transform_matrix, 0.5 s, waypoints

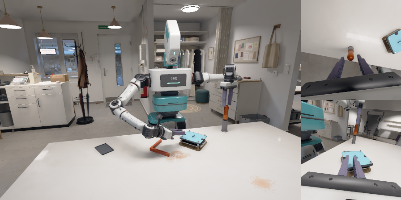R 395 -25 87, -34 90 -28, 94 35 0, 17. L 275 370 217, 0 0 -100, 34 -94 0, 53. Base. Camera 1289 -386 535, -96 17 -24, 18 98 -2
right matrix: -0.101 0.936 -0.337 0.395 0.263 0.352 0.898 -0.025 0.960 0.002 -0.282 0.087; gripper: 0.017
left matrix: 0.941 0.339 -0.003 0.275 0.339 -0.941 0.001 0.370 -0.003 -0.002 -1.000 0.217; gripper: 0.053
base: 0.000 0.000 0.000

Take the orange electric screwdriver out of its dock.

right matrix: -0.242 0.827 -0.508 0.405 0.337 0.562 0.755 0.020 0.910 0.012 -0.414 0.105; gripper: 0.035
left matrix: 0.941 0.339 0.001 0.274 0.339 -0.941 -0.005 0.370 -0.001 0.005 -1.000 0.139; gripper: 0.045
